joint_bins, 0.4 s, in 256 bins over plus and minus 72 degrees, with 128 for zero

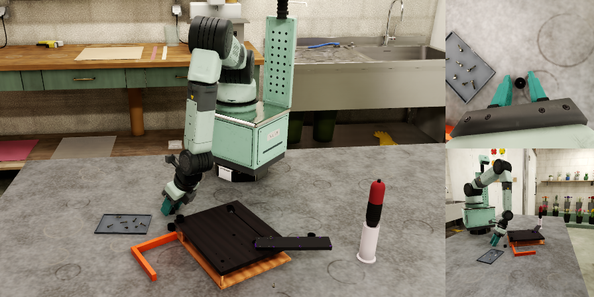R joints -27 60 -6 116 -54 28 -13, 366 6 18, -1 -51 -86, -100 1 1, 35. Camera 1141 840 712, -71 -58 -40, -63 78 0

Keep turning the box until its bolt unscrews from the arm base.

128 127 128 129 128 129 127 87
